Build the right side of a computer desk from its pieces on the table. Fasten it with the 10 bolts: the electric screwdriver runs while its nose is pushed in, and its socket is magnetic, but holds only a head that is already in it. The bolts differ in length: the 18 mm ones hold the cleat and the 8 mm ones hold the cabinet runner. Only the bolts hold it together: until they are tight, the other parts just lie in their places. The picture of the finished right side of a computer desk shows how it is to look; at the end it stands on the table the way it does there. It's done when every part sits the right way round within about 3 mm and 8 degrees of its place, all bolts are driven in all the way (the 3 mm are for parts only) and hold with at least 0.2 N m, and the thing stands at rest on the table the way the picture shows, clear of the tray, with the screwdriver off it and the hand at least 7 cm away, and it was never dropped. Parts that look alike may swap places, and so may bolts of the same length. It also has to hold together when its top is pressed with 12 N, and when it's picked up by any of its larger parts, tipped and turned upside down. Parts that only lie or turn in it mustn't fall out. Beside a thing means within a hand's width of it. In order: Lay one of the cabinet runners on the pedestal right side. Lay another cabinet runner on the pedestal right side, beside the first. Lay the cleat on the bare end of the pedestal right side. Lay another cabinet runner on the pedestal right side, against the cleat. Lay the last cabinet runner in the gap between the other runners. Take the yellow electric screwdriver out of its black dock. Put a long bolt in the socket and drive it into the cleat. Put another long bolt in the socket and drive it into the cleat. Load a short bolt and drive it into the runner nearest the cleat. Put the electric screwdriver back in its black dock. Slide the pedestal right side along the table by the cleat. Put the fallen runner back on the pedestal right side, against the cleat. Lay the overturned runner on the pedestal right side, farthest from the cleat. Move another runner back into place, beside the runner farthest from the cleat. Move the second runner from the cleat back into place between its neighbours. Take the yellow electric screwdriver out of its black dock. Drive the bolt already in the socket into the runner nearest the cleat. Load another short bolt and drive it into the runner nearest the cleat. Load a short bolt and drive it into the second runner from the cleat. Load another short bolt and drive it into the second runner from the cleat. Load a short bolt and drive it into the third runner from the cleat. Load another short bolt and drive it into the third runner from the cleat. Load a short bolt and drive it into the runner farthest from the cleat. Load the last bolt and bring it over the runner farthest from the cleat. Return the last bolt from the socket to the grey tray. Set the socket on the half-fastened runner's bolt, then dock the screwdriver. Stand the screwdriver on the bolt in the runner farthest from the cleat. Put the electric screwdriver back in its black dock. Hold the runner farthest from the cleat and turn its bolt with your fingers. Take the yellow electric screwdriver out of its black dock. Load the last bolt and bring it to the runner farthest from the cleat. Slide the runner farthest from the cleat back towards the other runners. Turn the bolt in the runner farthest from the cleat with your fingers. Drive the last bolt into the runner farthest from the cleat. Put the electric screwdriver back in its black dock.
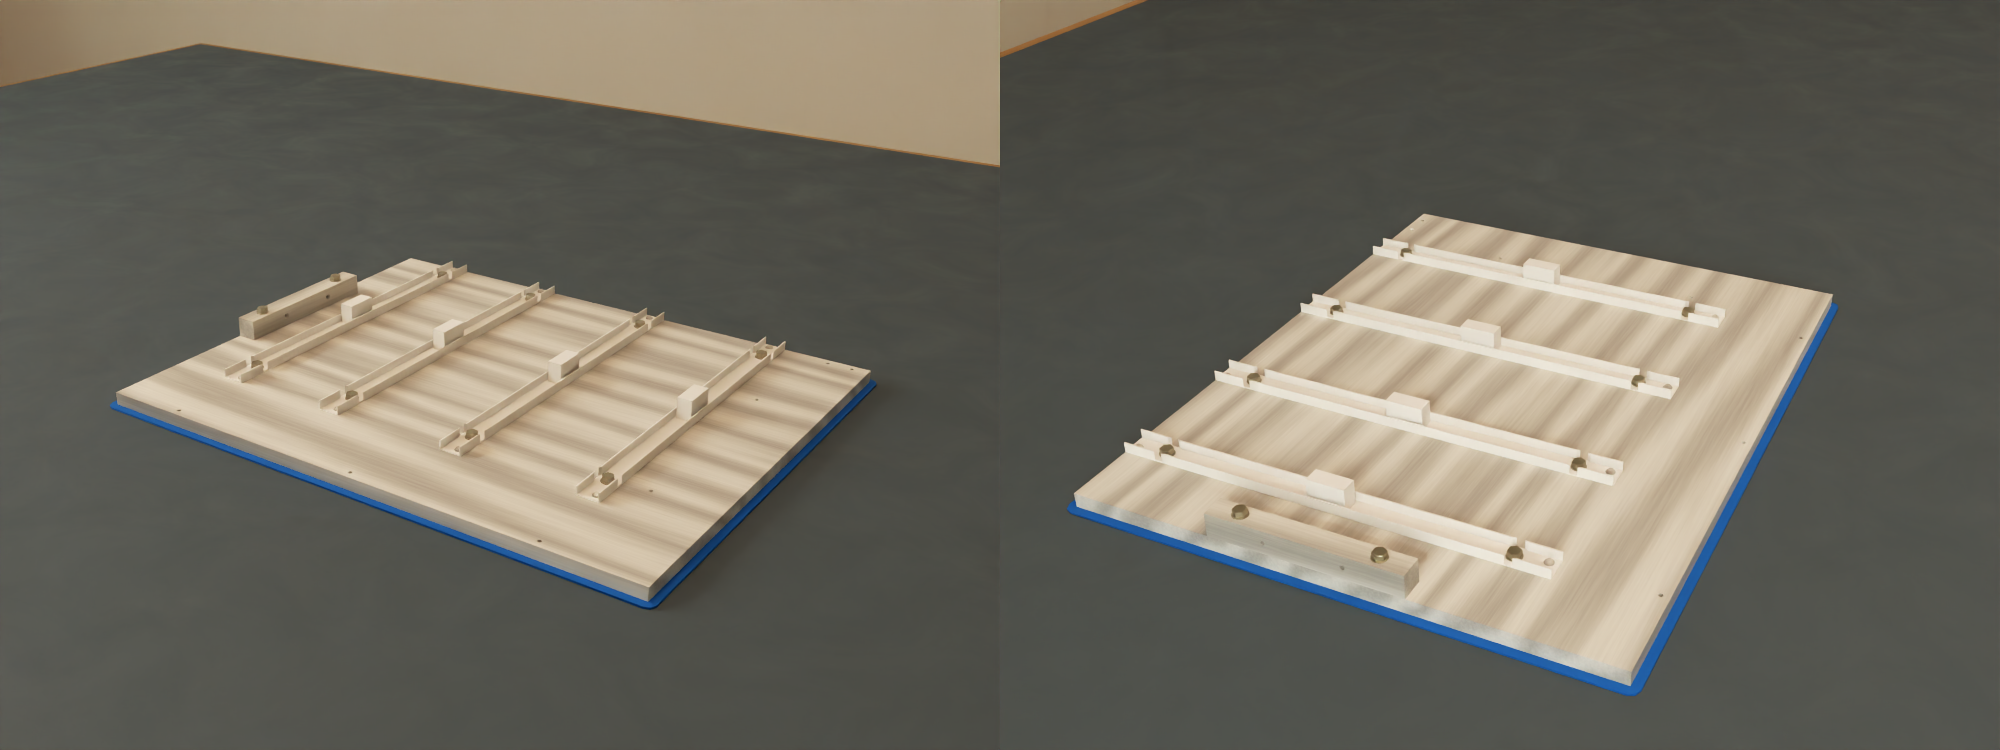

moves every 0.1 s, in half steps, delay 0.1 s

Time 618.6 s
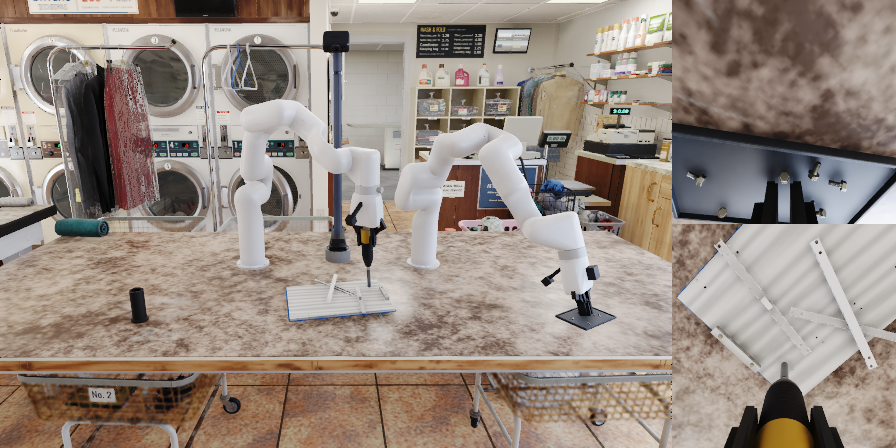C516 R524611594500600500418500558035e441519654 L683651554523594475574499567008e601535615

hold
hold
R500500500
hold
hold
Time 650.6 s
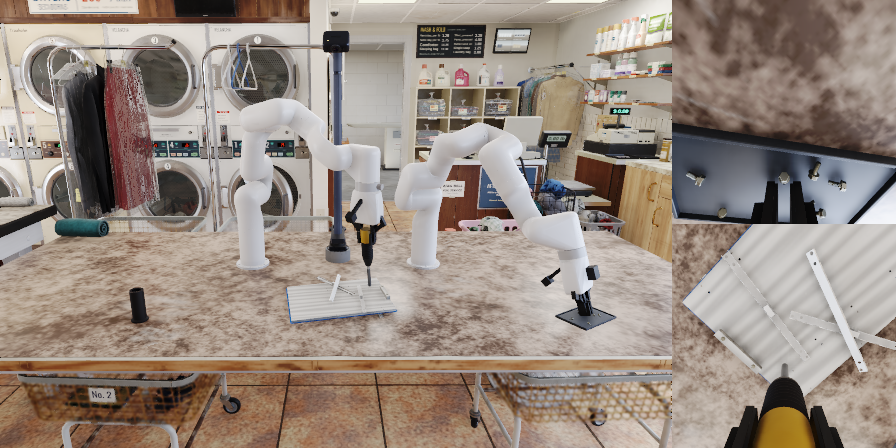C516 R524609594500600500418500558035e440519654 L683651554523594475574499567008e601535615

hold
R501502502
R501500502
hold
R500504500
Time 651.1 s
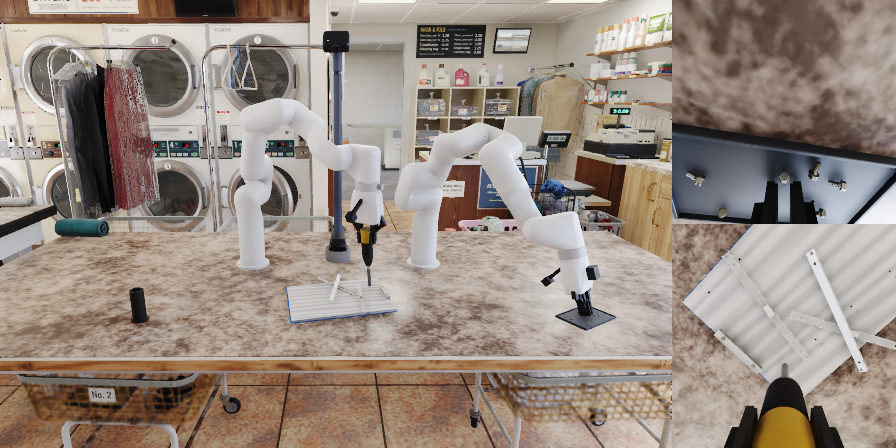C516 R524609594500600500418500558035e440519654 L683651554523594475574499567008e601535615

R500500500
hold
hold
hold
hold
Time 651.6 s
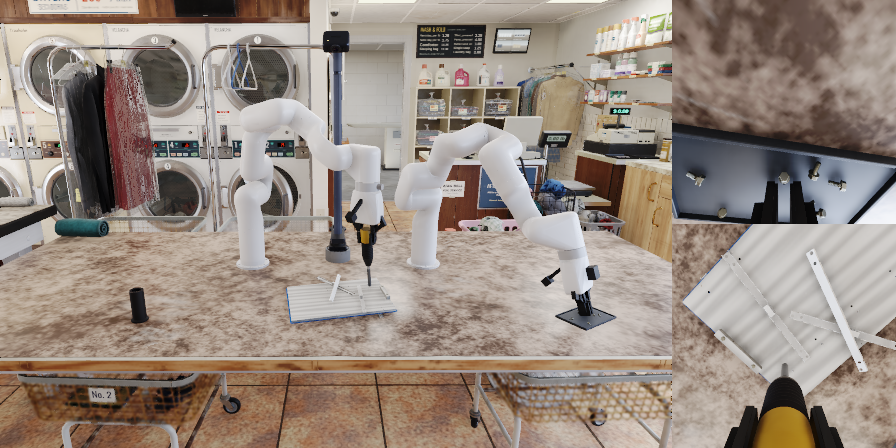C516 R524609594500600500418500558035e440519654 L683651554523594475574499567008e601535615

hold
R499482498
R497462495
R500460494
R499478496
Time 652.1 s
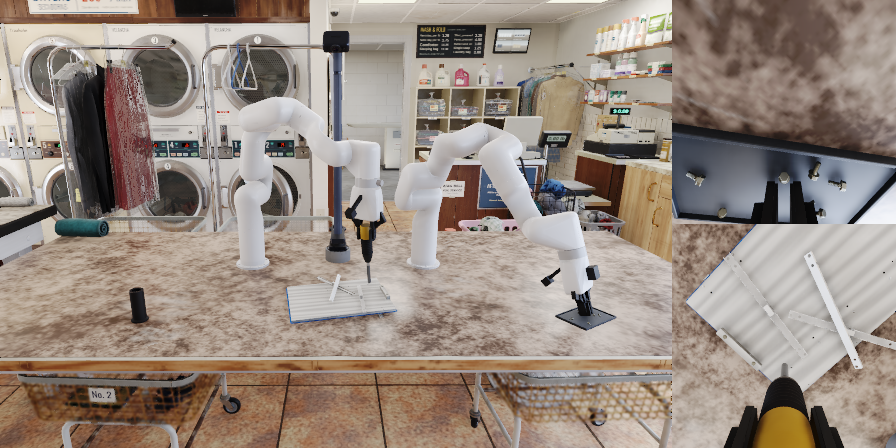C516 R524604593500600500418500557035e439518654 L683651554523594475574499567008e601535615

hold
hold
hold
hold
hold
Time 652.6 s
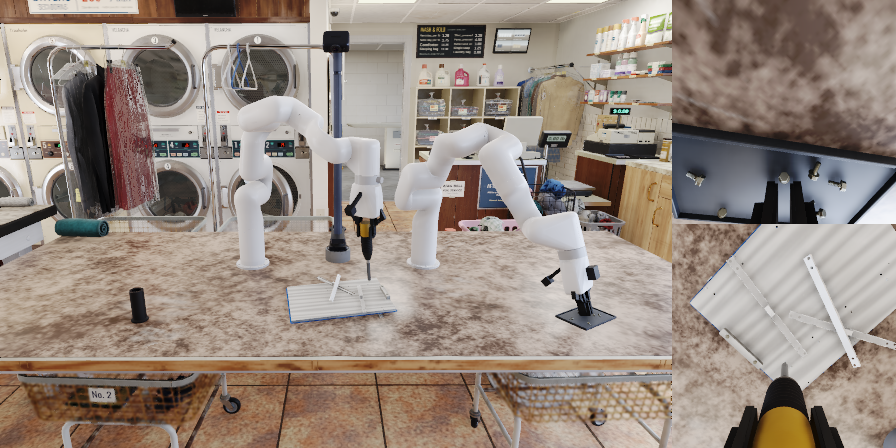C516 R523604593500600500418500558035e439518654 L683651554523594475574499567008e601535615

hold
hold
hold
hold
hold
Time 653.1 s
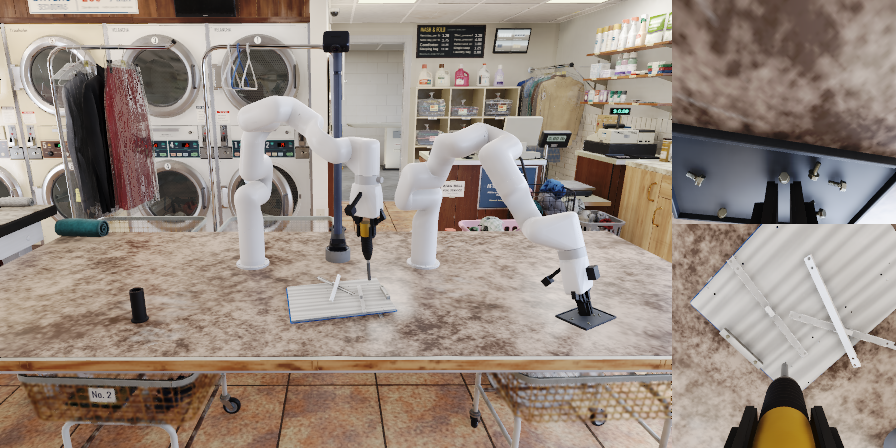C516 R523603593500600500418500558035e439518654 L683651554523594475574499567008e601535615

hold
hold
hold
hold
hold
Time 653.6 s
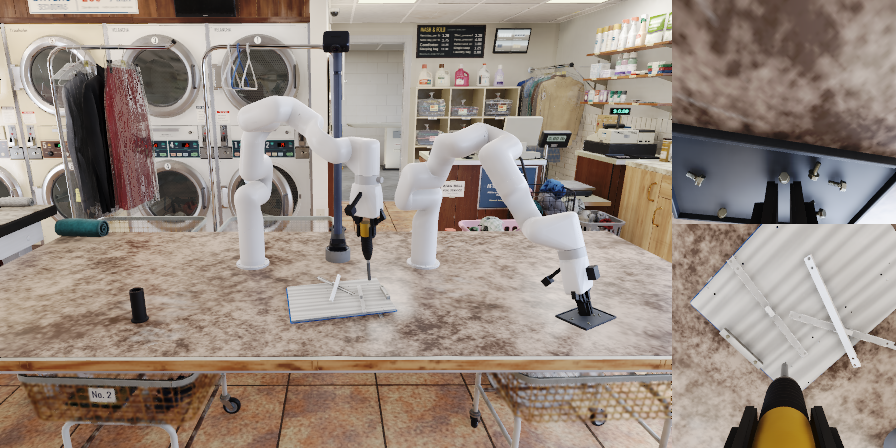C516 R523603593500600500418500558035e439518654 L683651554523594475574499567008e601535615

hold
hold
hold
hold
hold
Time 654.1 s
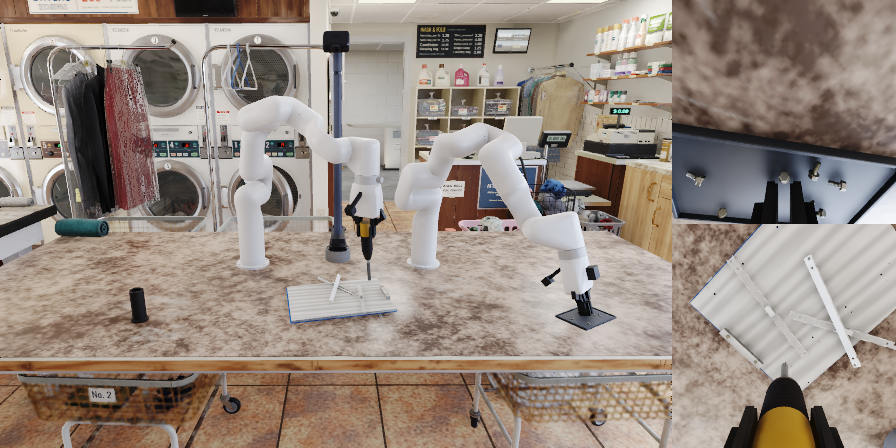C516 R523603593500600500418500558035e439518654 L683651554523594475574499567008e601535615

hold
hold
hold
hold
hold
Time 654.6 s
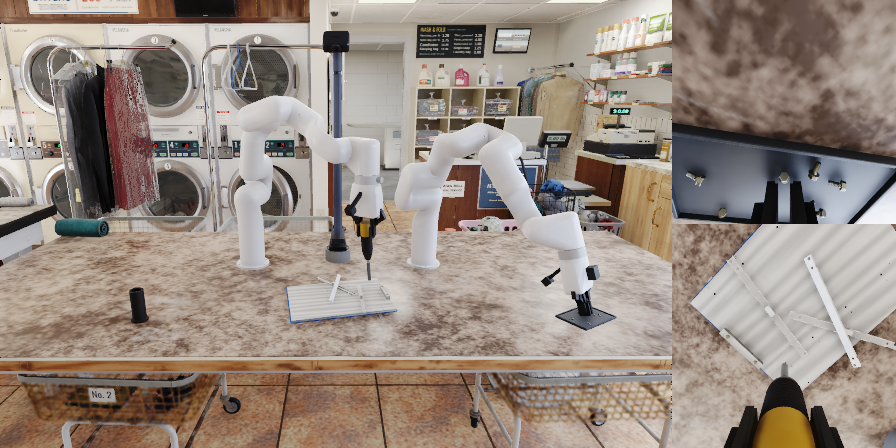C516 R523603593500600500418500558035e439518654 L683651554523594475574499567008e601535615

hold
hold
hold
hold
hold
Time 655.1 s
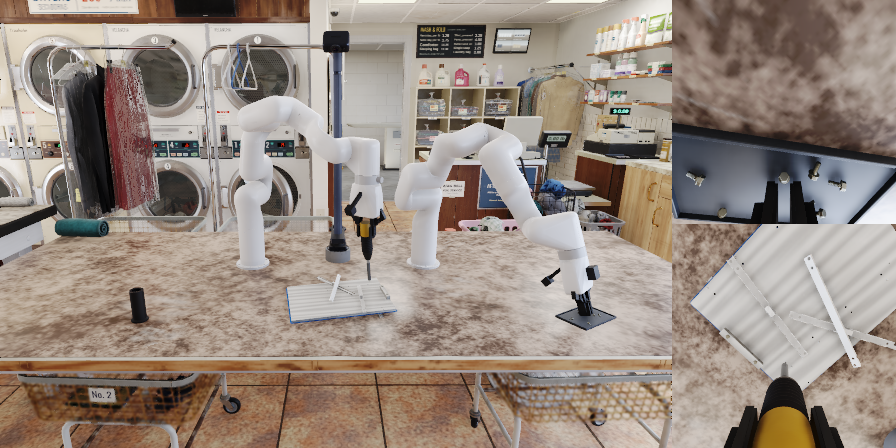C516 R523603593500600500418500558035e439518654 L683651554523594475574499567008e601535615

hold
hold
hold
hold
hold
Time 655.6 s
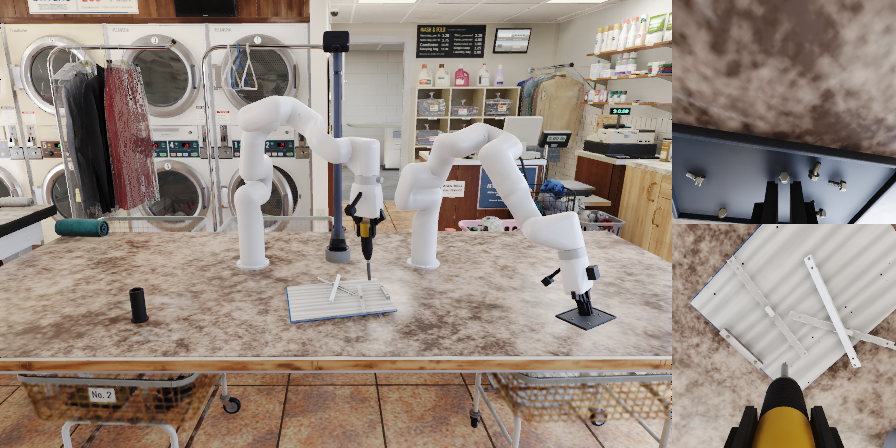C516 R523603593500600500418500558035e439518654 L683651554523594475574499567008e601535615

hold
hold
hold
hold
hold
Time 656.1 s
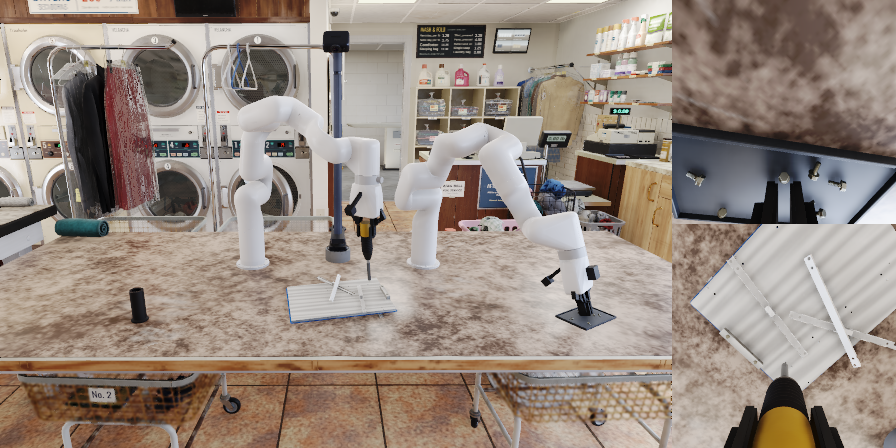C516 R523603593500600500418500558035e439518654 L683651554523594475574499567008e601535615

hold
hold
hold
hold
hold
